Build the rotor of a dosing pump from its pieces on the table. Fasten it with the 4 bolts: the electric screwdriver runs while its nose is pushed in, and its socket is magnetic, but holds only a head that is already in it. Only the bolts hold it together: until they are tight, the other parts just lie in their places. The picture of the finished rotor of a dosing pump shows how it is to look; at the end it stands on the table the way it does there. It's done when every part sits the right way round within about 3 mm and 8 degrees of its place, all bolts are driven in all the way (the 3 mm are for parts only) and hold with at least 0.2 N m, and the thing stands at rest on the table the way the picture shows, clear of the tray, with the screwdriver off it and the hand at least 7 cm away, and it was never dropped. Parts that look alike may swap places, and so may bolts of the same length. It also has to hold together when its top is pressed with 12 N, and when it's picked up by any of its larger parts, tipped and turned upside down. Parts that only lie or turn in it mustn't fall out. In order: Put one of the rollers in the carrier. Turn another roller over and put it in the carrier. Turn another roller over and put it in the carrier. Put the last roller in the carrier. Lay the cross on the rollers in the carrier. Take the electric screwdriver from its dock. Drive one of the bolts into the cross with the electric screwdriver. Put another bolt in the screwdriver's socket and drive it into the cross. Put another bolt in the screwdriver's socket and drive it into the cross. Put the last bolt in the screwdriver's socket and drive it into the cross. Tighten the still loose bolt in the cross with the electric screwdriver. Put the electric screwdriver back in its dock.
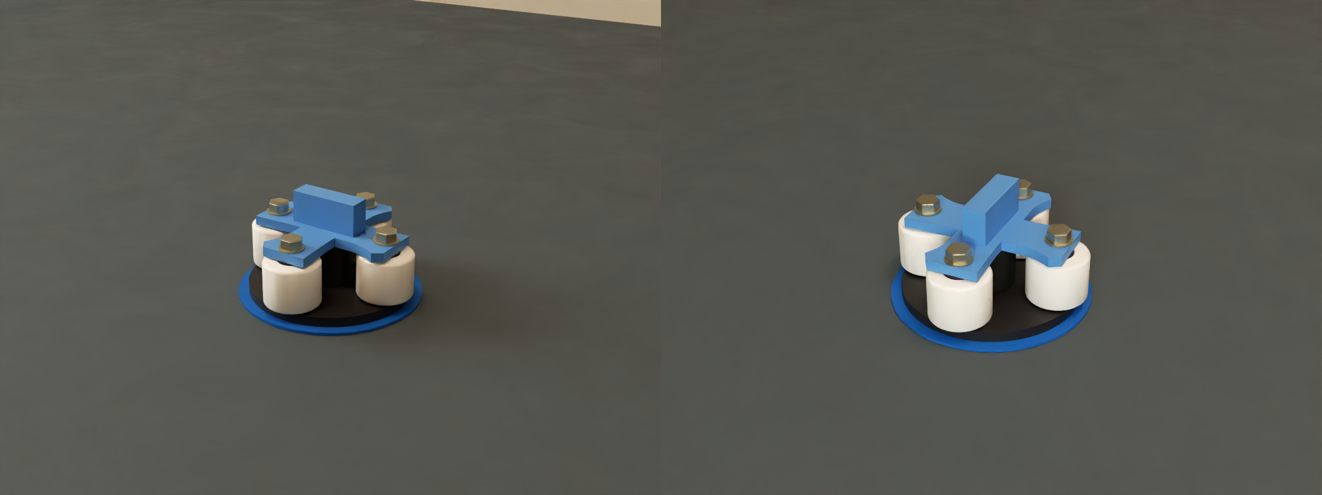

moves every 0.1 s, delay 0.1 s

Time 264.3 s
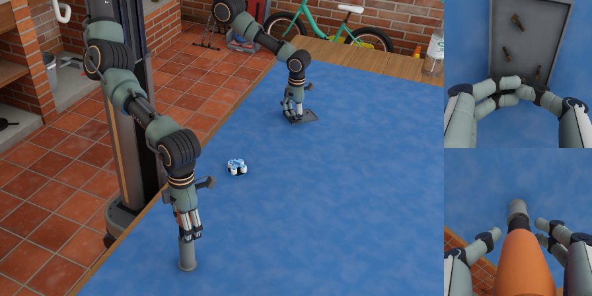C538 R482697421501600499548498412045t500468645i512531647m488530646e435620485 L572730591500600500541500409000t500506629i512495631m488494629e510638628

Rt500501500 L500491499
L500494500
L500497500
hold
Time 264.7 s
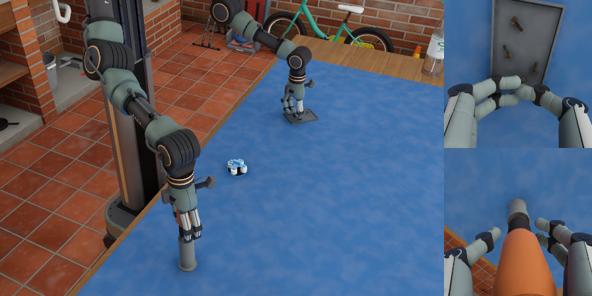C538 R482697421501600499548498412045t500468646i512530646m488530647e435620485 L571727591500600500541500409000t500506629i512495631m488494629e508639628

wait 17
Li500503498
hold
hold
hold
hold
hold
hold
hold
hold
hold
R499505502
Rt500506499i500495500m500495500
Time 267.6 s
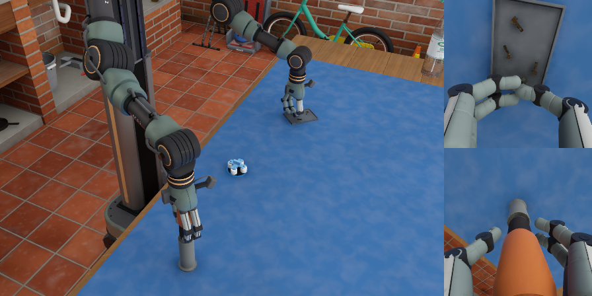C538 R482697421501600499548498412045t500468646i512530646m488530647e435620485 L572727591500600500541500409000t500506629i512495631m488494629e509639628

hold
Rt500506500i500495500m500495500
Rt500505500i500495500m500495500
Rt500504500i500495500m500495500
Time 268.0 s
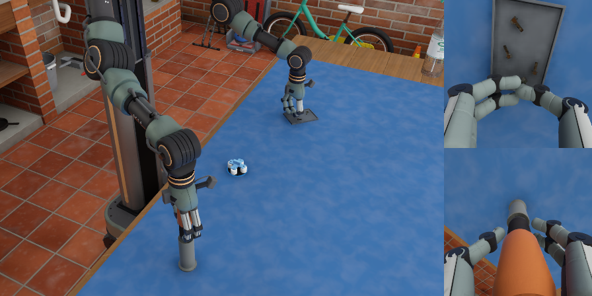C538 R483697421501600499548498412034t500474645i512526646m488525647e436620485 L572727591500600500541500409000t500506629i512495631m488494629e509639628

Rt500505500i500495500m500495500
Rt500505500i500495500m500495500
Rt500502500i500495500m500495500
Ri500499500m500499500 L499498500
Rt500511496i500492497m500492497 L499495500
